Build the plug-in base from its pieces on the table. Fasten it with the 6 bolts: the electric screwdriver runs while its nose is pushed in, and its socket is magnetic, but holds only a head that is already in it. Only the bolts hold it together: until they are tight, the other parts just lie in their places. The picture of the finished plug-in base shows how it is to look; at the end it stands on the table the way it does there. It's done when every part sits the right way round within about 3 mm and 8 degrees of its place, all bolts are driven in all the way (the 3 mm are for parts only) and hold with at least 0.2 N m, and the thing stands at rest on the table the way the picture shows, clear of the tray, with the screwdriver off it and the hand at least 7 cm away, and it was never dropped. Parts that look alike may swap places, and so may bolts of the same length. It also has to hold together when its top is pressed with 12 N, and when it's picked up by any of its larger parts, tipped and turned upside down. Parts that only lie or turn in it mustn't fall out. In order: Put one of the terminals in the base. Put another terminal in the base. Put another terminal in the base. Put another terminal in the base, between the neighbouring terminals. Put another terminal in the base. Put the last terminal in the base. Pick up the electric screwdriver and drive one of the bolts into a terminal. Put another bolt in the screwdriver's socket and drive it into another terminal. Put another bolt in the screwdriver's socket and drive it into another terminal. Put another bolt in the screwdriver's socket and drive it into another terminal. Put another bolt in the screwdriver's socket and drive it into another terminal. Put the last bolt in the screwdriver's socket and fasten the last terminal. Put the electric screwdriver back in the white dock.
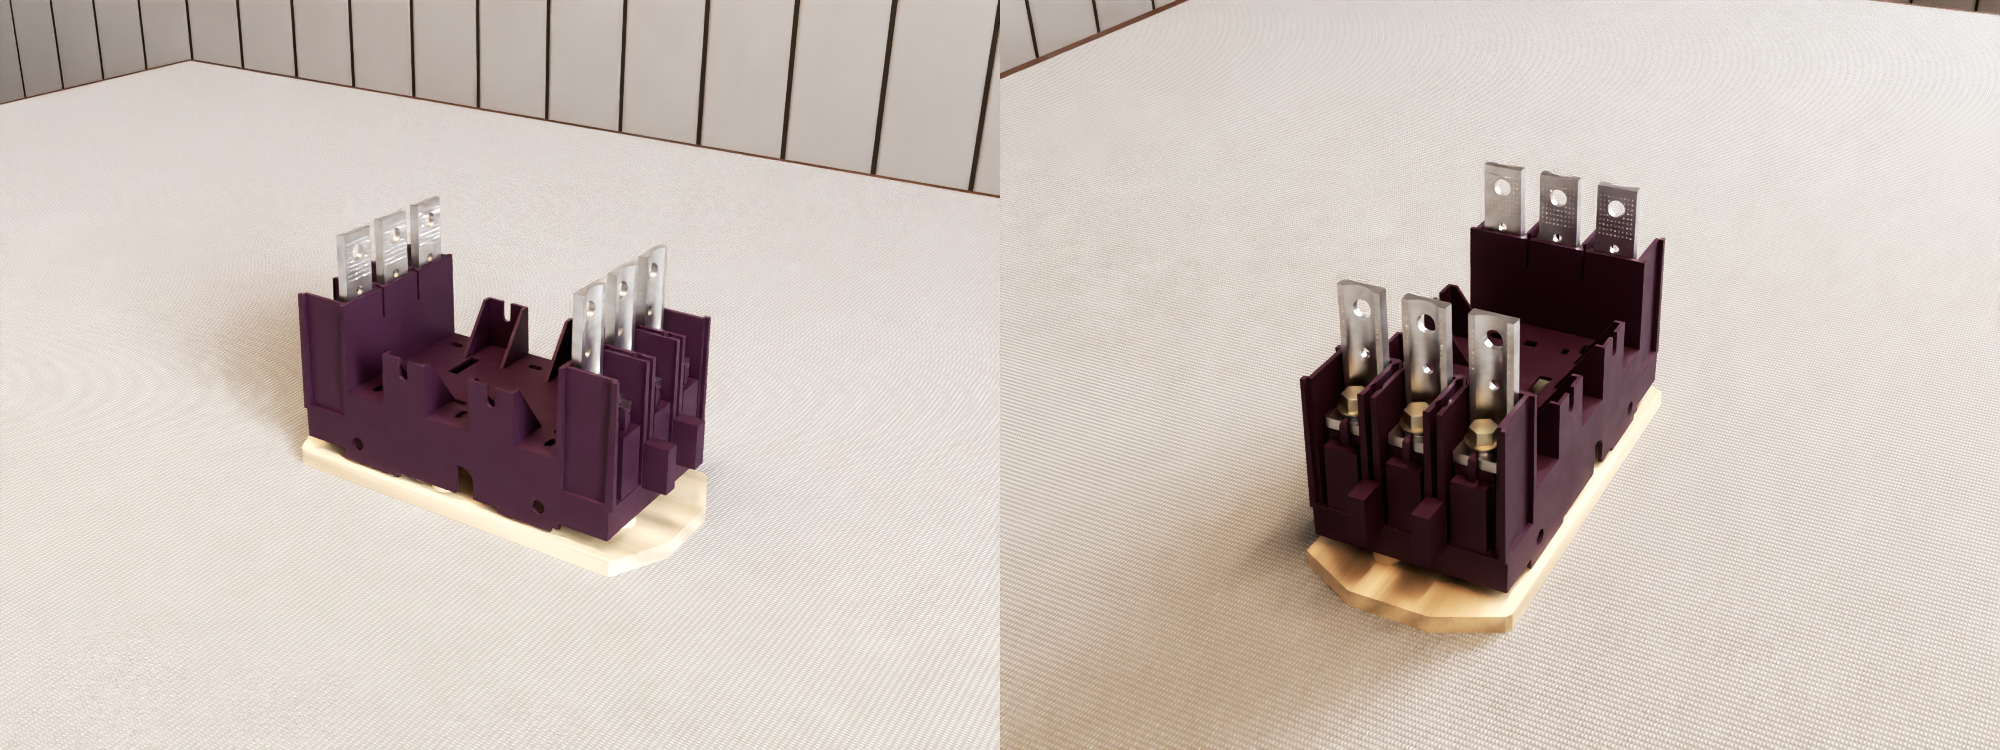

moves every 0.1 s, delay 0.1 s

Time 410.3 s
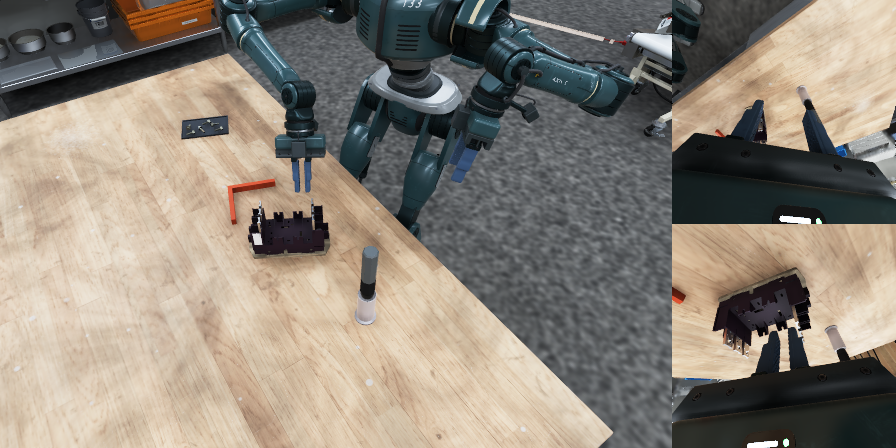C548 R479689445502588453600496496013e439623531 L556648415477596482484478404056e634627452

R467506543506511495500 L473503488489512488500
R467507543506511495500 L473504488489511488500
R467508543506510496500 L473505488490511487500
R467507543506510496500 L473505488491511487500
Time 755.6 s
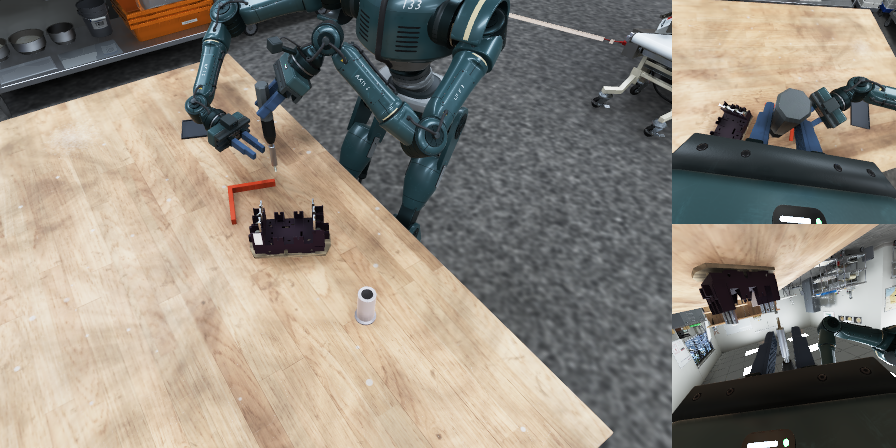C548 R449688481578521442560500580022e421645579 L458648465429569484478499597029e550660457

R480475536 L525495478
R479473536 L526497477
R478473536 L526498477
R477473536 L525499477
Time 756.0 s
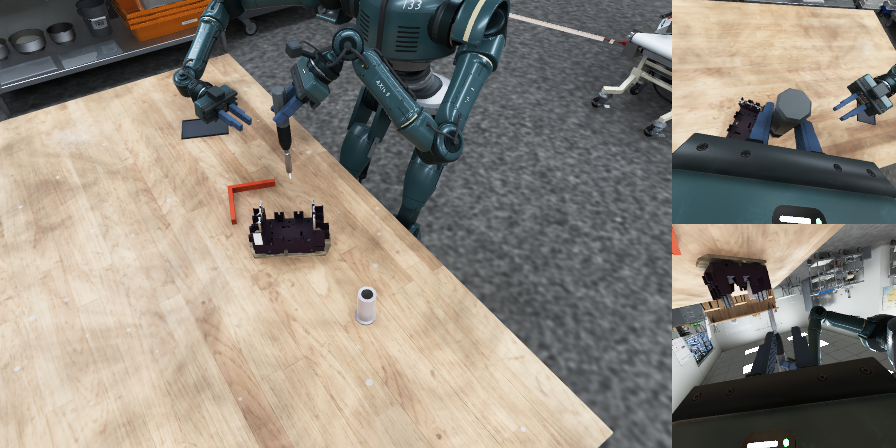C548 R440677496578521441560501580022e420638594 L468646455429569484478499597029e559661453

R477474536 L524501478499500501500
R477473536 L523504479
R478474537 L521505480
R479474537 L517507484
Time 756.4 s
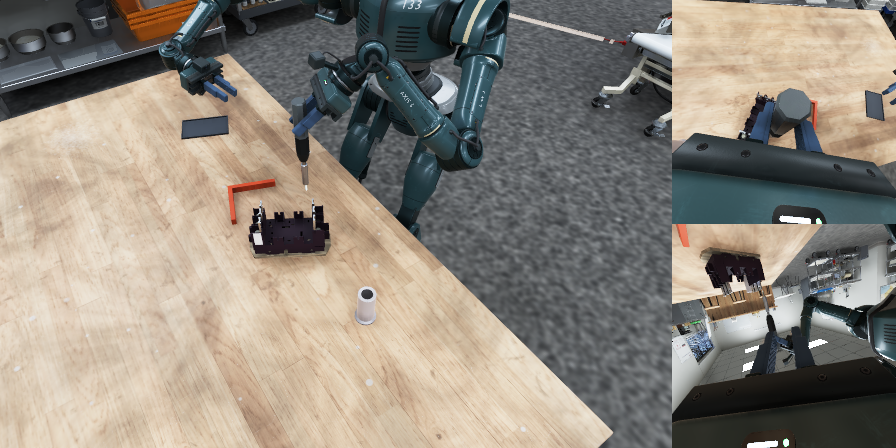C548 R430665512578521442560500580022e423633606 L479646446428568483478500597029e570663450

R480475535 L514509489
R481477531 L509509493
R483480527 L505507496
R487484520 L502505498
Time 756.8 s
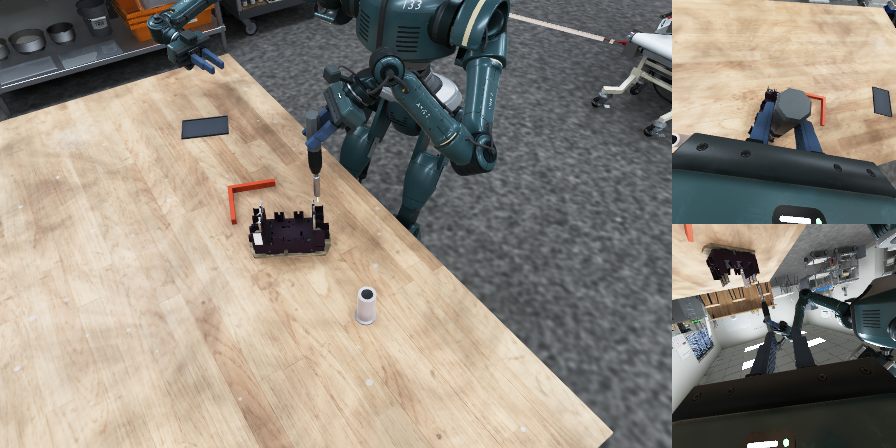C548 R421655526578521441560501580022e426630615 L485650441428568483478500597029e577666450

R491489514
R495494509 L501500500
R498497505
hold
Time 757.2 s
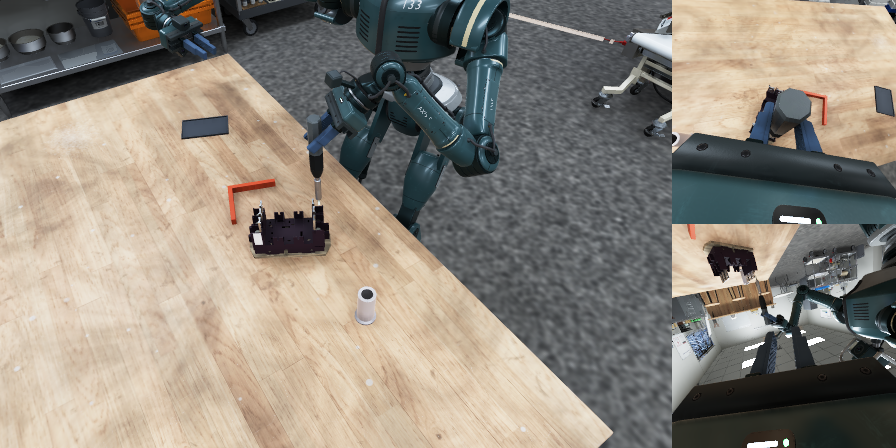C548 R416650533578521442560501580022e427629617 L486652440429568483478500597029e579667450

R500500500
hold
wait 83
L500500500
L499501500
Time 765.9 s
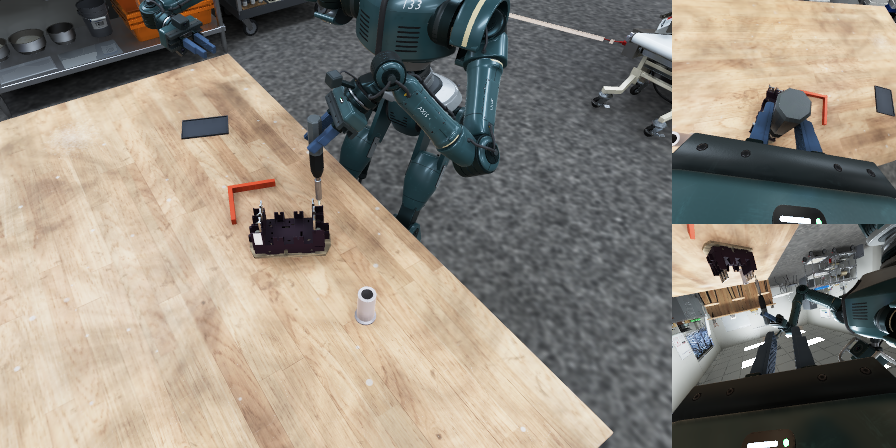C548 R416649534579521442559501580022e427629617 L486652440429568483478500597029e579667450

L499503500
L498507501
L498511500
L499513500
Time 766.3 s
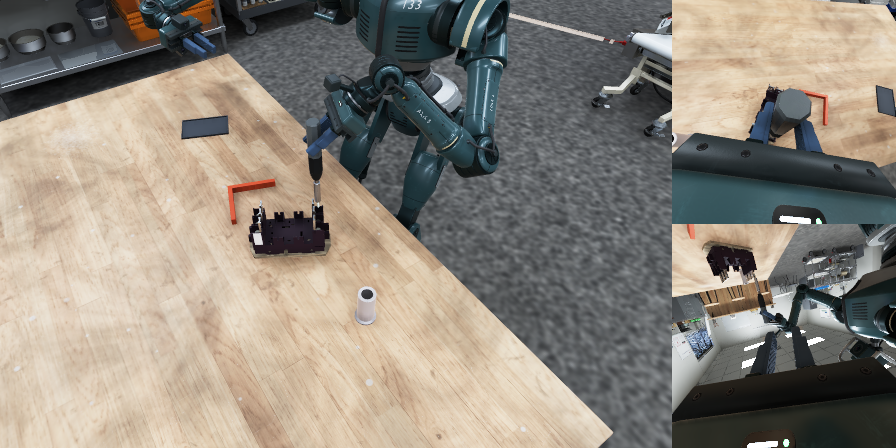C548 R416649534579521442559501580022e427629617 L485654440429568483478500597029e579668450

L500514499
L500512500
L500509500
L500506501
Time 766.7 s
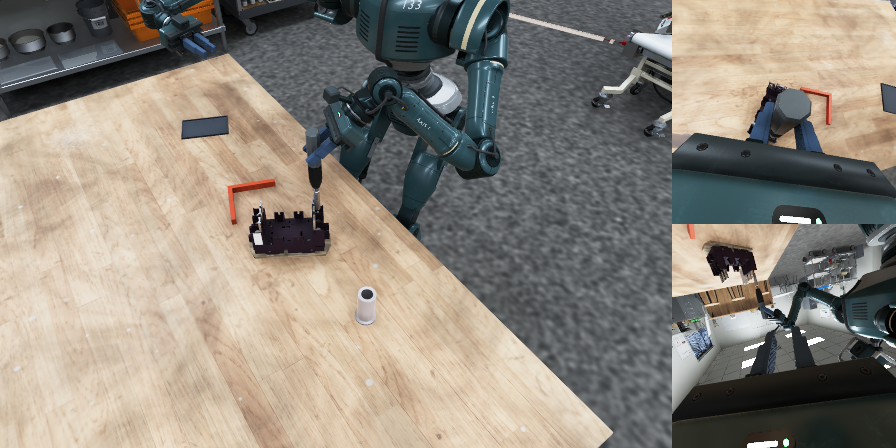C548 R416649534579521442559501580022e427629617 L485660440429568483478500597029e581671452

L501504501
L501502501
L500501500
L500500500
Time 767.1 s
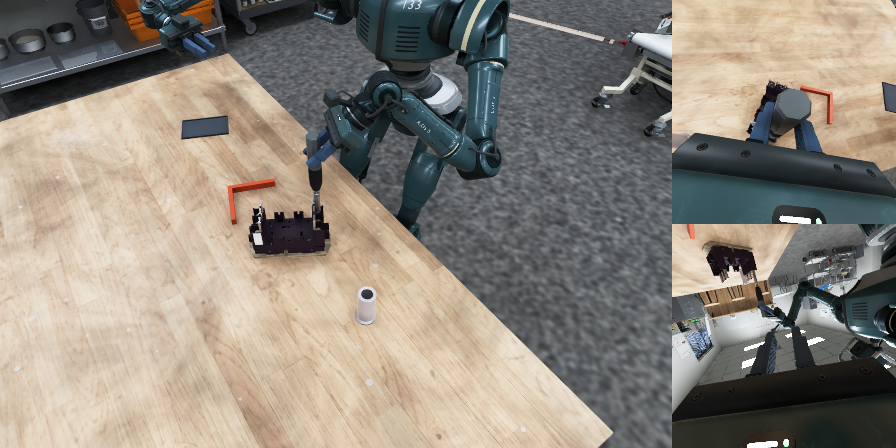C548 R416649534579521442559501580022e427629617 L485662440428568483478500597029e582672453

hold
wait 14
L500501500
L500503500
L501505500
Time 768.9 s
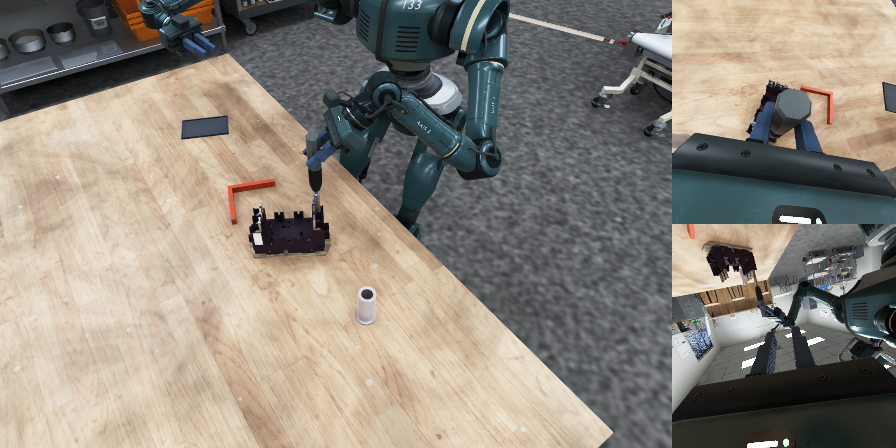C548 R416649534579521442559501580022e427629617 L485662440429568483478500597029e582672453

L501506500
L500506501
L500507500
L500508500
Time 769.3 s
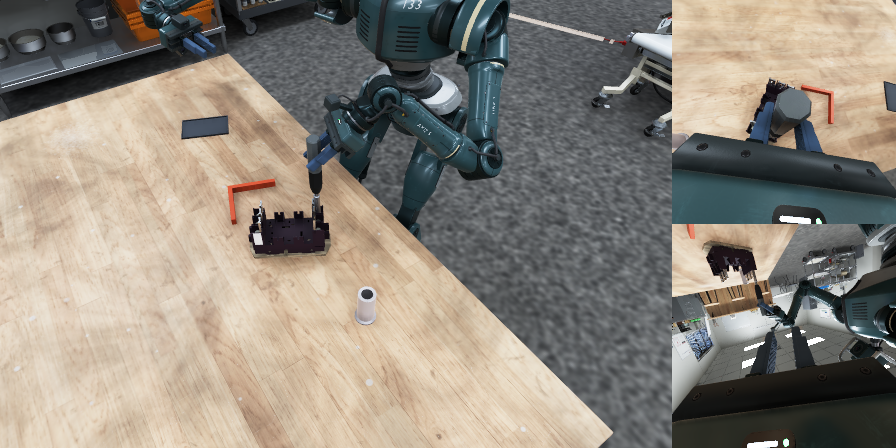C548 R416649534579521442559501580022e427629617 L485664440428568483477500597029e583673454

hold
L500506500
hold
L499507500
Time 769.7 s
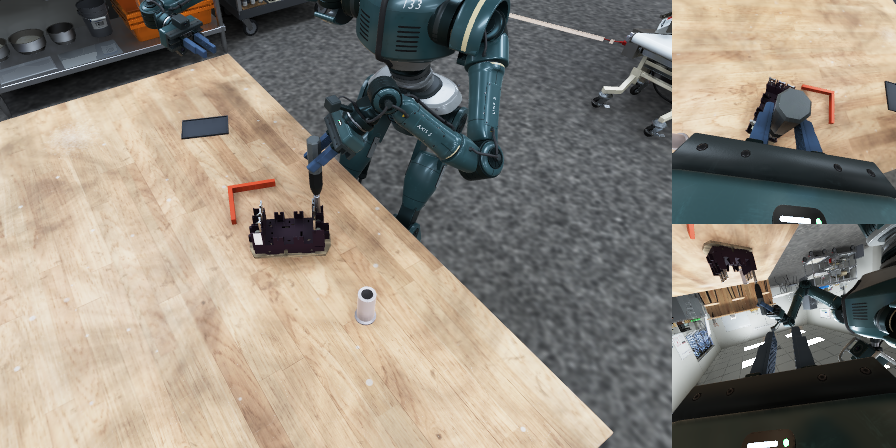C548 R416649534579521442559501580022e427629617 L485665440428567483477501597029e584674454

hold
L499507500
hold
L500507500
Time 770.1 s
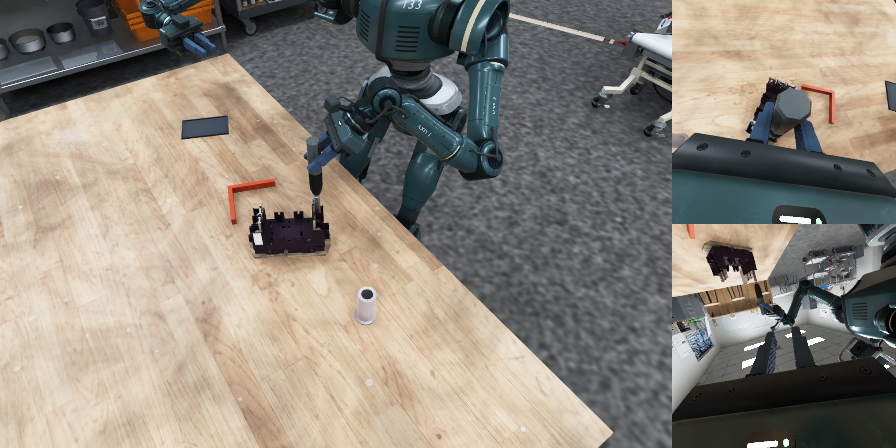C548 R416649534579521442559501580022e427629617 L485665440428568483477501597029e584674454

hold
L500507499
L499507499
hold
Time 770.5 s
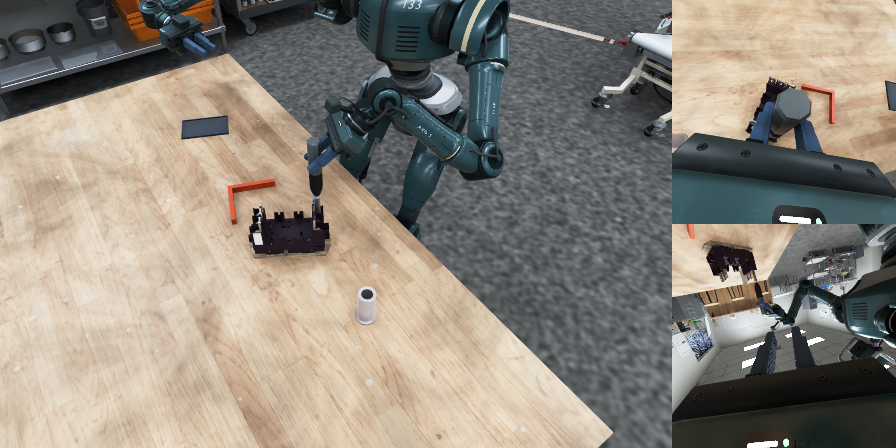C548 R416649534579521442559501580022e427629617 L485666440428567483477500597029e584674454

L499507500
hold
L499507500
hold
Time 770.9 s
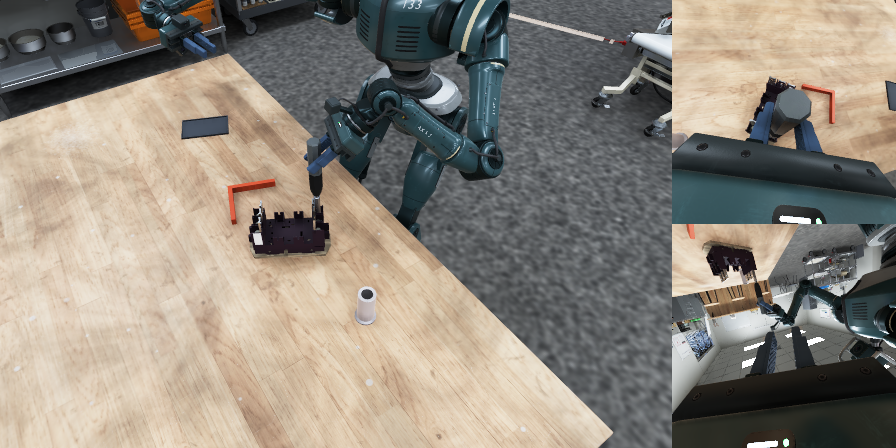C548 R416649534579521442559501580022e427629617 L485666440428567483477500597029e584674454

L499507500
L500507500
hold
L499507500
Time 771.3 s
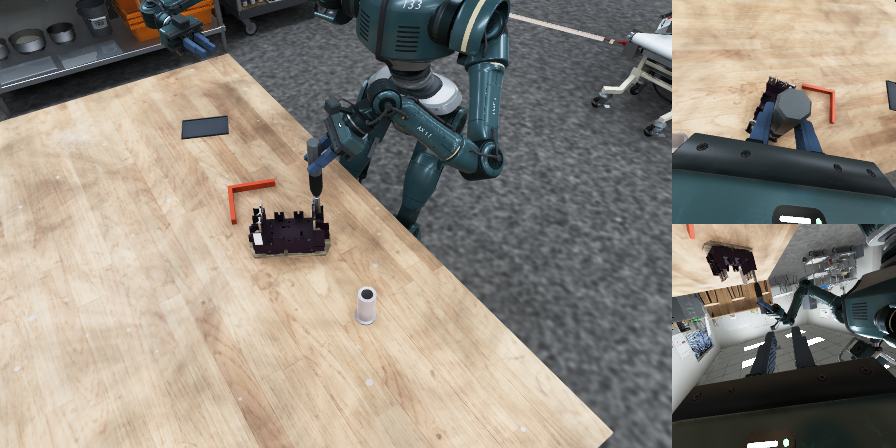C548 R416649534579521442559501580022e427629617 L485666440428567483477501597029e584674454

L499507500
L499507500
hold
L499507500
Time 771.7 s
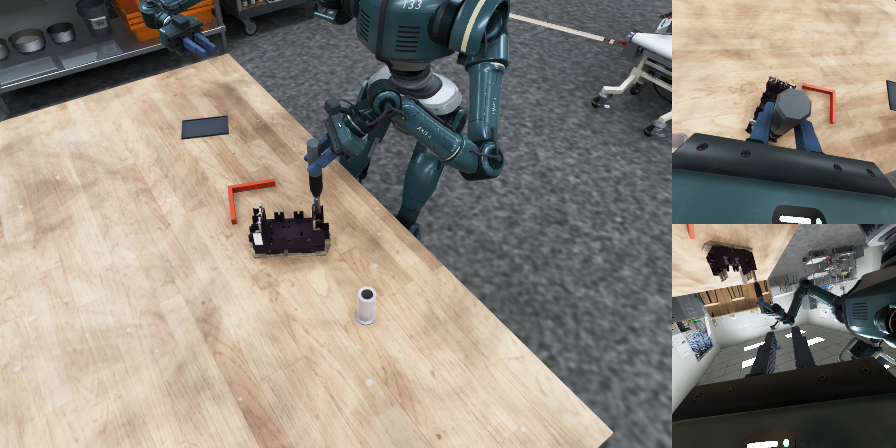C548 R416649534579521442559501580022e427629617 L485667440428567483477500597029e584675455

hold
hold
hold
hold
Le507495496
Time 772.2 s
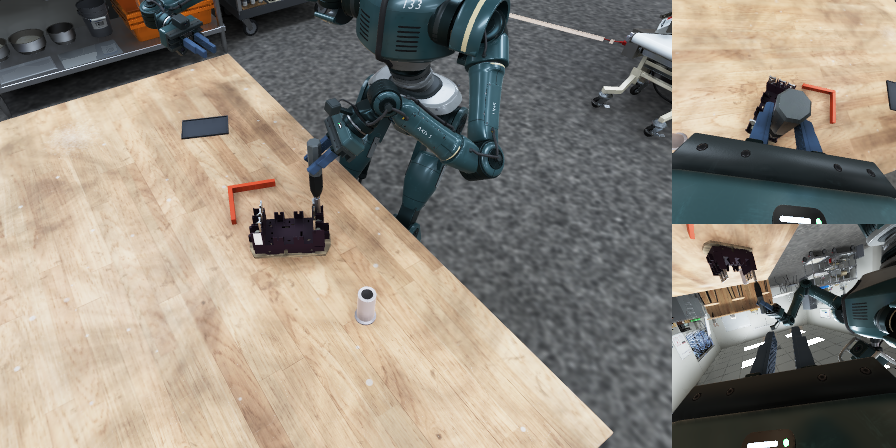C548 R416649534579521442559501580022e427629617 L485667440428567483477500597029e584675455

hold
hold
hold
hold
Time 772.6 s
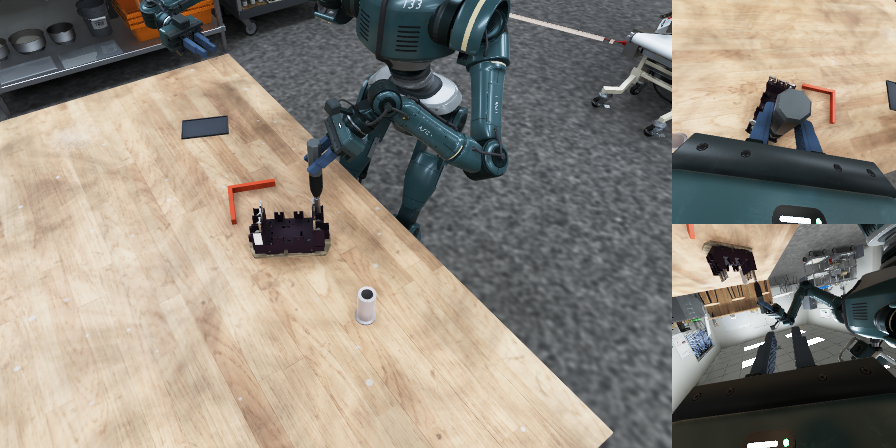C548 R416649534579521442559501580022e427629617 L485667440428567483477500597029e586673453

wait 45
L499504500
L499499499
L500493499
L500487499
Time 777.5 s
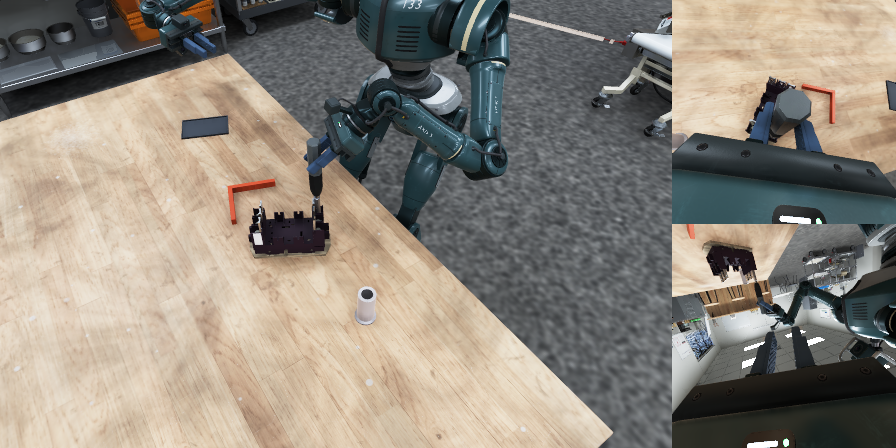C548 R416649534579521442559501580022e427629617 L485666440428568483477500597029e585672453

L500477500
L501473500
L502476497500498500500
L505479489500495500500
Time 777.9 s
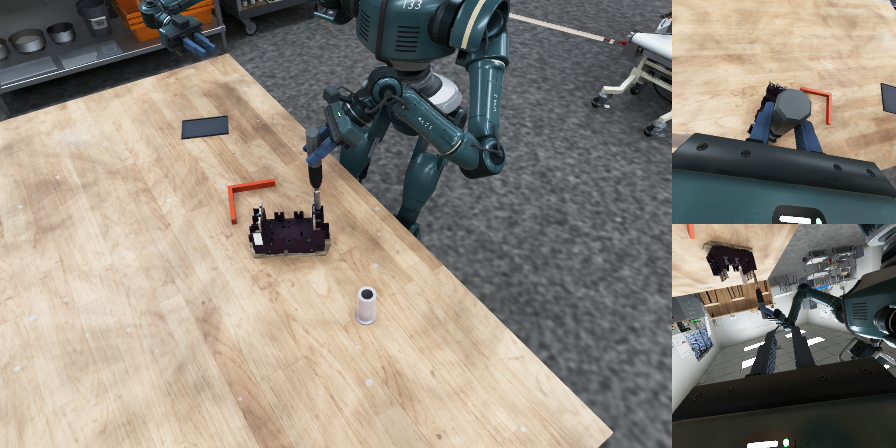C548 R416649534579521442559501580022e427629617 L485658440429568483477500597029e582668450

L509483478500492499500
L515488467501489499500
L520493457501486499500
L523497451500485499500
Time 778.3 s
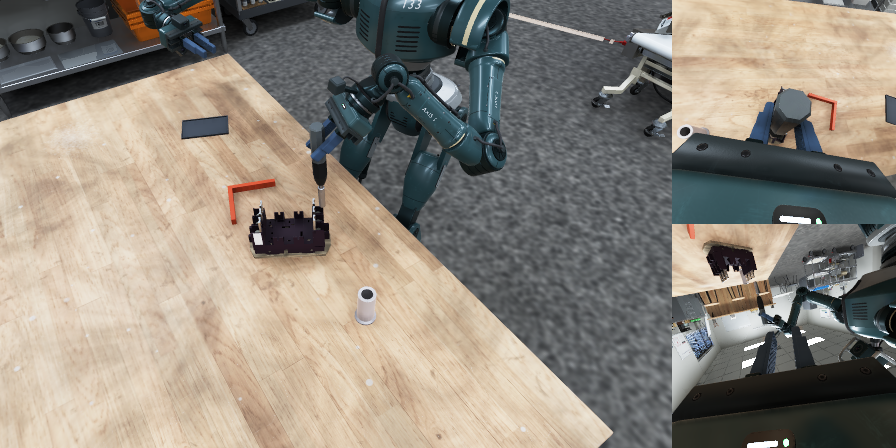C548 R416649534579521442559501580022e427629617 L489651431432569476467500594029e582663448

L524498449500485500500
L524498448500484500500
L524500448500484500500
L523502449499484501500
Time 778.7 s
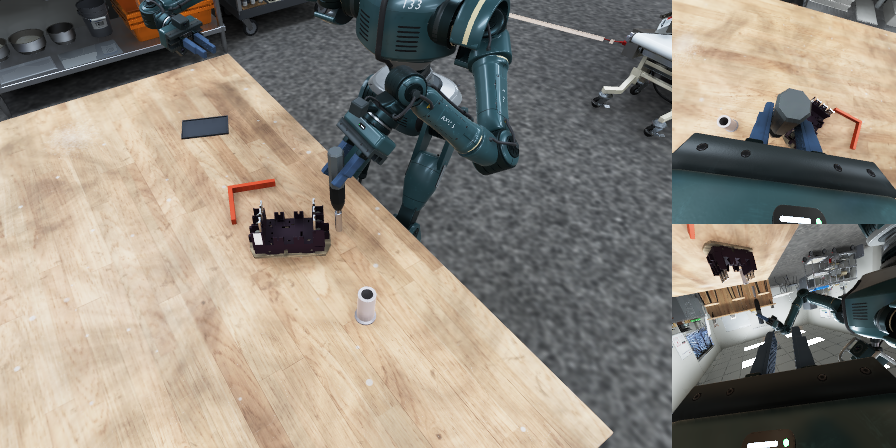C548 R416649534579521442559501580022e427629617 L499650409439570462446499584029e587660446

L524504450499484501500
L523507455499485501500
L520510461499487501500
L516512470499489501500
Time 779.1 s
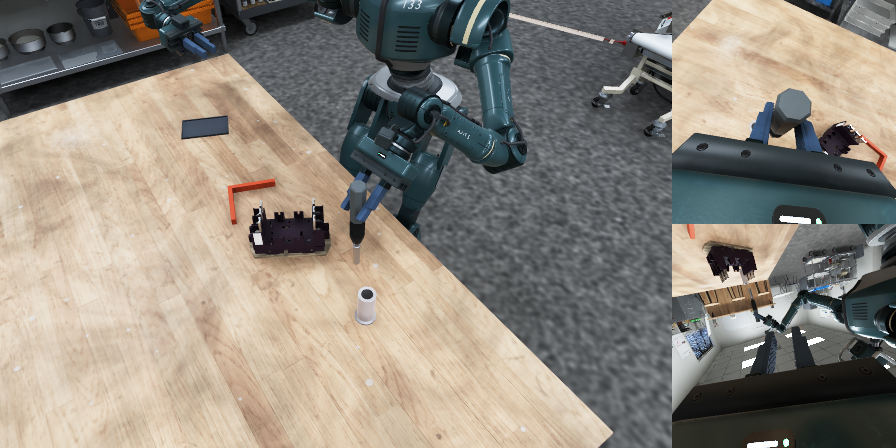C548 R416649534579521442559501580022e427629617 L509652388449569448428499570029e591659445

L511512479499492501500
L507511488499495501500
L503507495
L501503499499499500500
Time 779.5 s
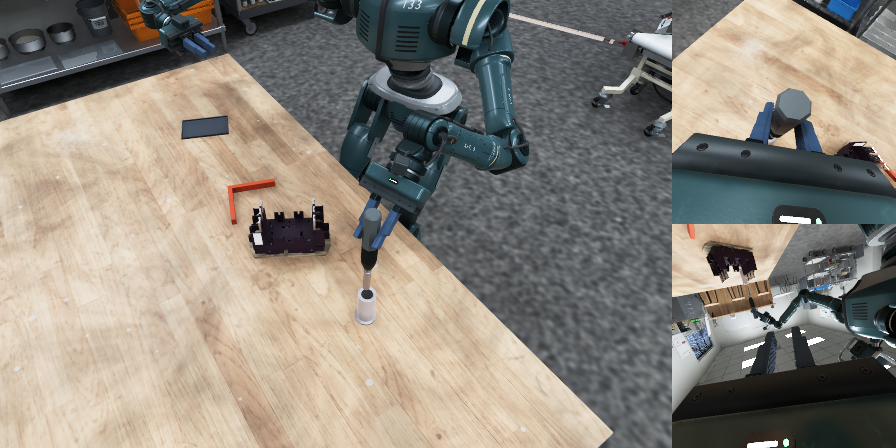C548 R416649534579521442559500580022e427629617 L514658378455568442420499560029e592660446

hold
L500499501
hold
hold
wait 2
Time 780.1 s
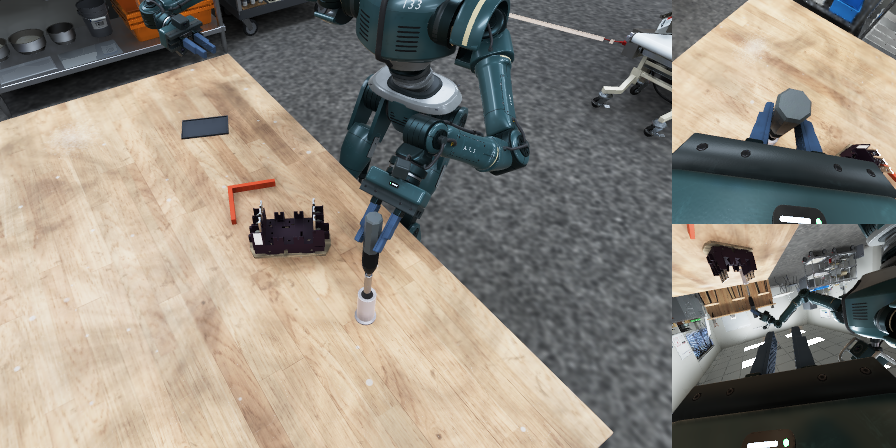C548 R416649534579521442559501580022e427629617 L515659377455567441420499560029e592661446

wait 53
L501501501
L501503501
L501506500
L500508500
L500511501
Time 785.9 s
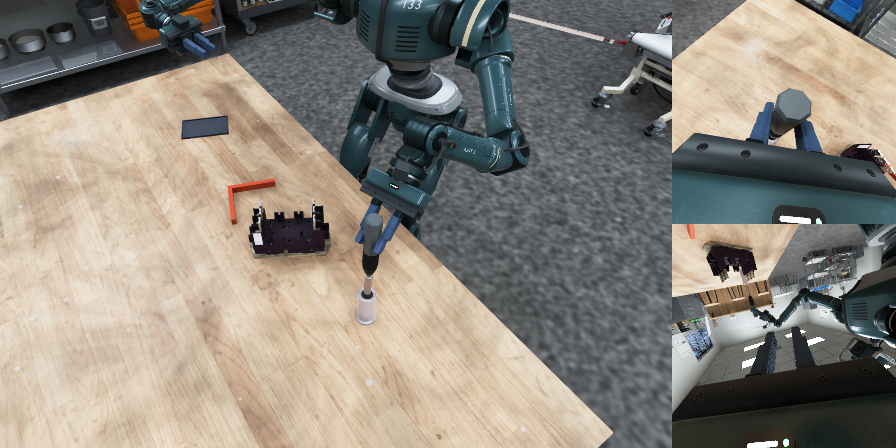C548 R416649534579521442559501580022e427629617 L515660377455567441420499560029e593662446

L500513502
L501516501
L501519501
L500521500
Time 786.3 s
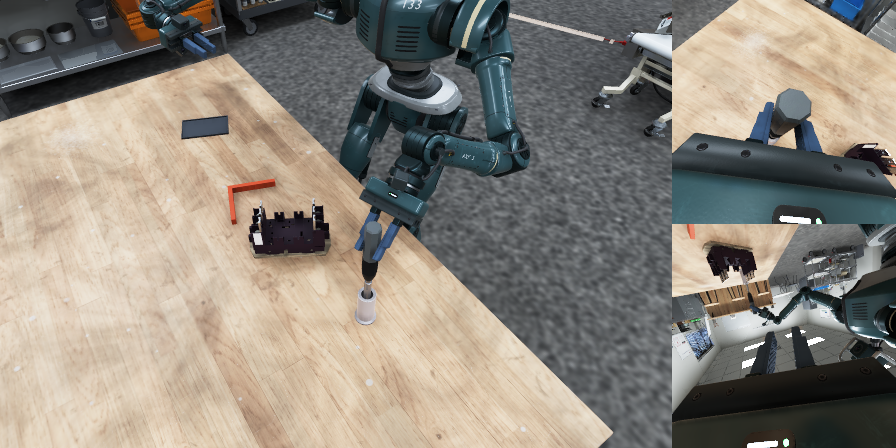C548 R416649534579521442559501580022e427629617 L515667378455567441420499560029e594664448

L499521500
L500521501
L500519501
L500515501
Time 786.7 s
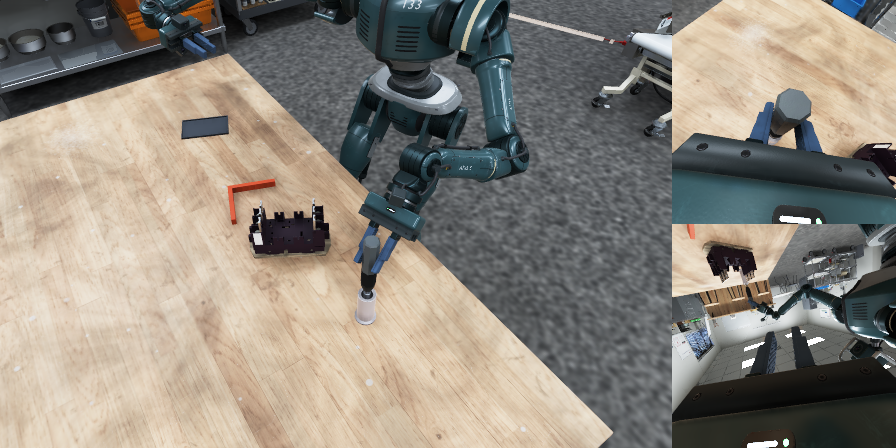C548 R416649534579521442559500580022e427629617 L515676378455567441420499560029e596668450

L500511501
L500508501
L500505500
L500503500
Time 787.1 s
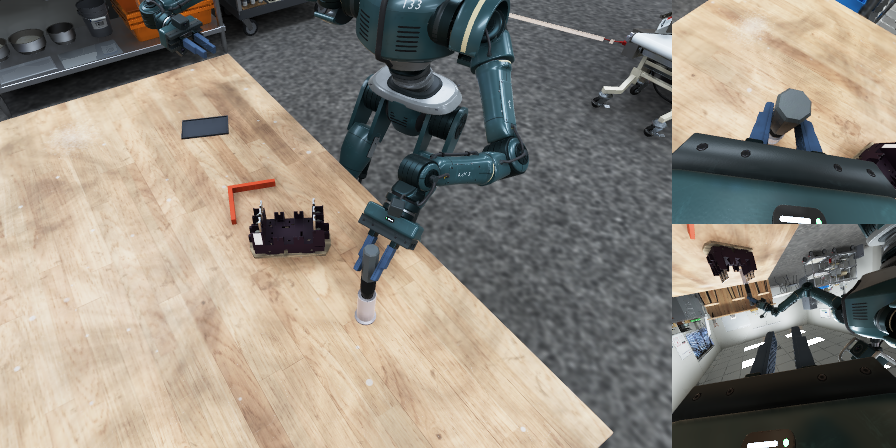C548 R416649534579521442559501580022e427629617 L515682378455567441420499560029e596671452

hold
hold
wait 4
L500501500501500500521
hold
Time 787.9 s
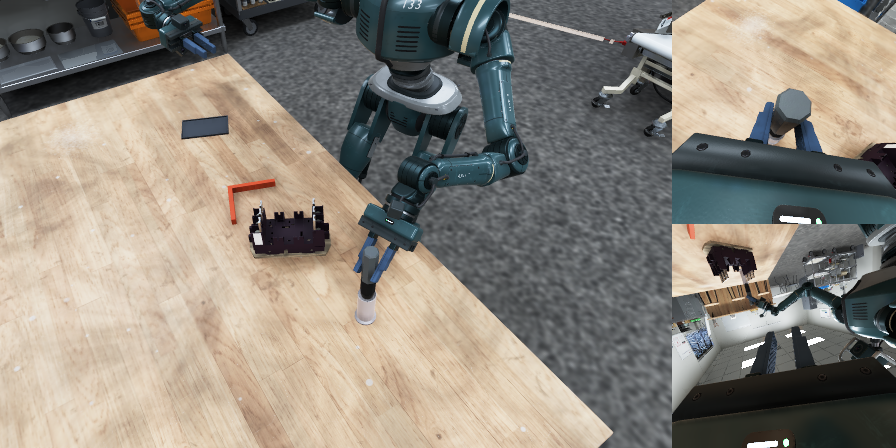C548 R416649534579521442559501580022e427629617 L515683378455567441420499560029e597671452

hold
hold
hold
hold
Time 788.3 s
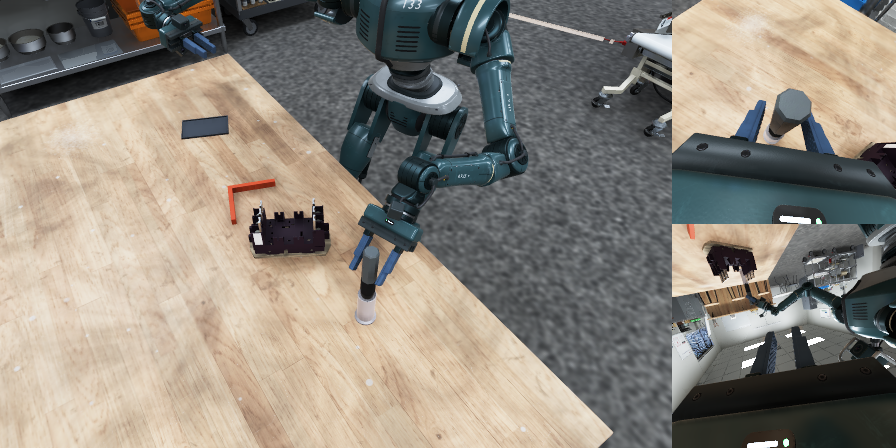C548 R416649534579521442559501580022e427629617 L515683378455567441420499560050e596671452

hold
L501498502
L503496504
L506493507
L507489510
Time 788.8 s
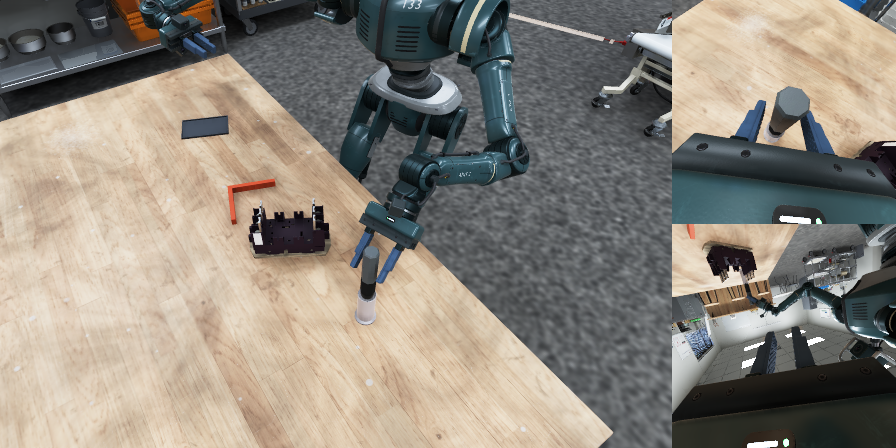C548 R416649534579521442559501580022e427629617 L515682379455567441420499560050e597671452

L509483512
L511479514
L512476515
L512474514
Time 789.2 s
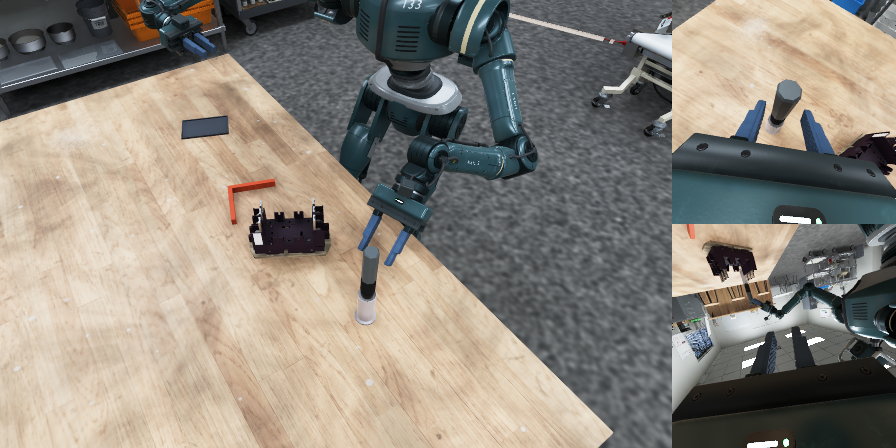C548 R416649534579521442559501580022e427629617 L520674384455567441420499560050e601670452

L510476512
L509480509
L506485506
L504490504
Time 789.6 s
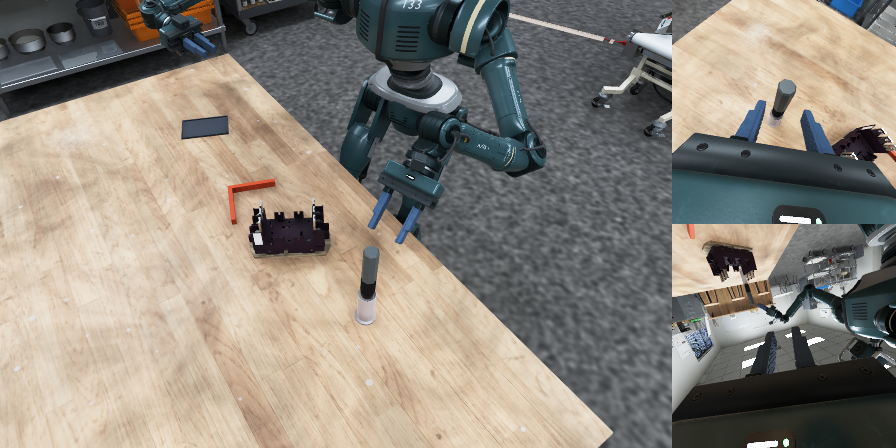C548 R416649534579521442559501580022e427629617 L524664389455567441420499560050e605667451

hold
L500499501
hold
hold
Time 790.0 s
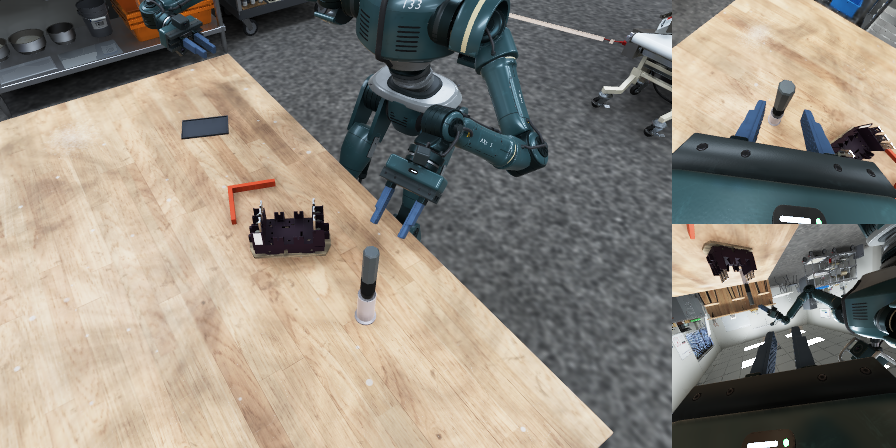C548 R416649534579521442559501580022e427629617 L524663390455567441420499560050e606666451

hold
hold
hold
hold
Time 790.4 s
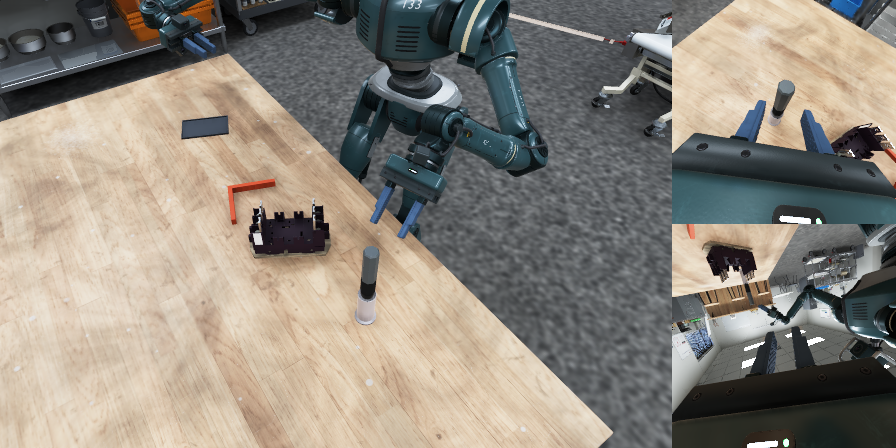C548 R416649534579521442559501580022e427629617 L524663390455567441420499560050e606666451

hold
hold
hold
hold
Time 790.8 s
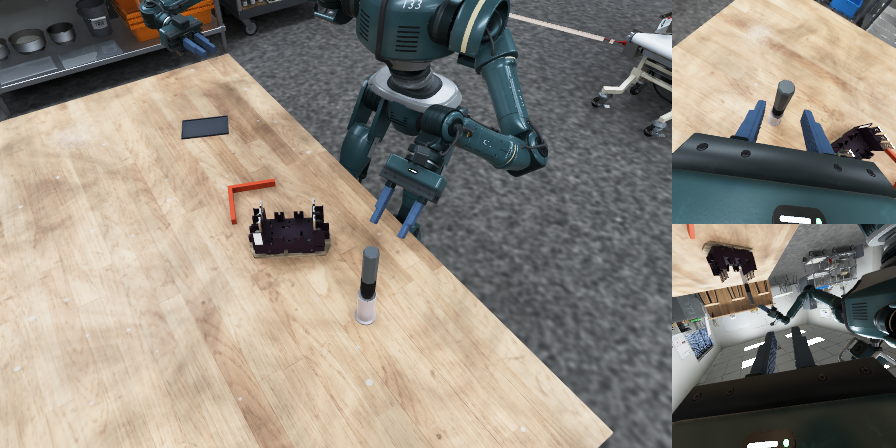C548 R416649534579521442559501580022e427629617 L524663390455567441420499560050e606666451

done
